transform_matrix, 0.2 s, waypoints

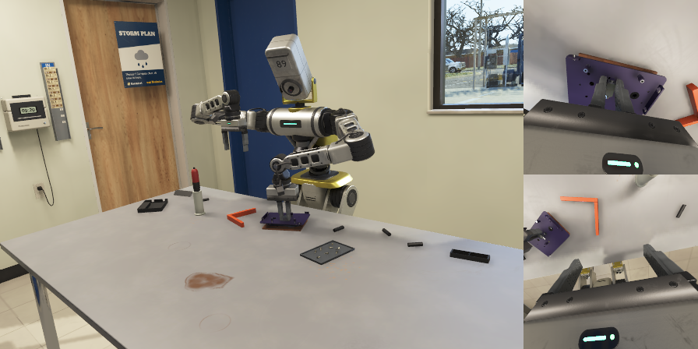R 312 -137 280, 0 1 -100, 0 -100 -1, 110. L 364 162 43, -5 -2 -100, 43 -90 0, 16. Base. Camera 1415 1137 549, -68 -70 -23, -70 71 -9
right matrix: 1.000 -0.002 0.004 0.312 -0.003 -1.000 0.006 -0.137 0.004 -0.006 -1.000 0.280; gripper: 0.110
left matrix: 0.903 0.426 -0.051 0.364 0.425 -0.905 -0.022 0.162 -0.055 -0.002 -0.998 0.043; gripper: 0.016
base: 0.000 0.000 0.000

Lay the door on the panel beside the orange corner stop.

left matrix: 0.907 0.418 -0.051 0.364 0.417 -0.908 -0.021 0.162 -0.055 -0.002 -0.998 0.041; gripper: 0.000
